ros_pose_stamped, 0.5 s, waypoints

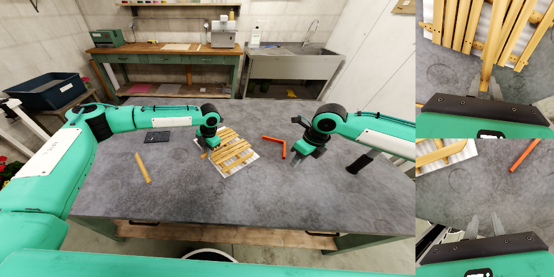R 484 -331 152, 0 0 -100, 50 -87 0, 30. L 564 29 94, -3 5 -100, -71 -71 -1, 21. Base. Camera 138 3 596, 72 4 -69, 5 -100 0
right_pose: {position: {x: 0.4843, y: -0.3308, z: 0.1517}, orientation: {x: 0.966, y: 0.259, z: -0.003, w: 0.000}}
right_gripper: {position: 0.0301}
left_pose: {position: {x: 0.5640, y: 0.0294, z: 0.0939}, orientation: {x: -0.923, y: 0.383, z: 0.022, w: 0.017}}
left_gripper: {position: 0.0211}
base: {forward: 0.0000, left: 0.0000, turn_left: 0.000}

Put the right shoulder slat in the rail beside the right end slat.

right_pose: {position: {x: 0.4841, y: -0.3309, z: 0.1526}, orientation: {x: 0.966, y: 0.259, z: -0.001, w: 0.003}}
left_pose: {position: {x: 0.5481, y: -0.0565, z: 0.0696}, orientation: {x: -0.890, y: 0.456, z: 0.022, w: 0.014}}
left_gripper: {position: 0.0004}
base: {forward: -0.0001, left: -0.0003, turn_left: 0.000}
